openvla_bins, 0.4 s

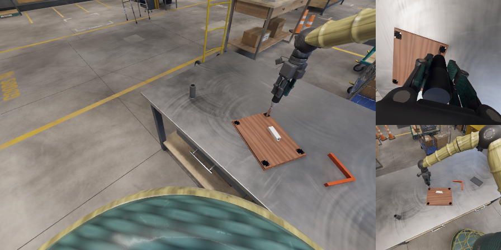R 456 -166 751, -1 67 74, 95 -24 22, 34. Camera 662, 0 -64 -77

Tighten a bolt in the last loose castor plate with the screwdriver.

129 129 129 128 128 128 0
